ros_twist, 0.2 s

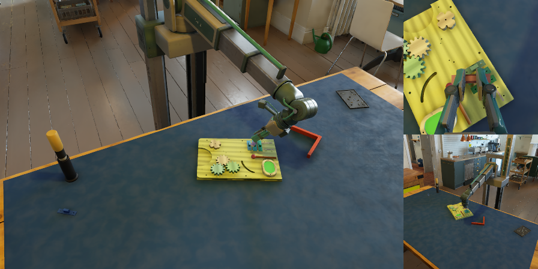R 654 20 88, -50 -33 -80, -55 83 0, 17. Base. Camera 1321 -543 872, -66 32 -67, 44 90 0

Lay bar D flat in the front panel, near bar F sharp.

twist: {linear: {x: 0.029, y: 0.155, z: -0.014}, angular: {x: 0.01, y: -0.01, z: 1.11}}
gripper: {position: 0.014}
cmd_vel: {linear: {x: 0.000, y: 0.000}, angular: {z: 0.00}}
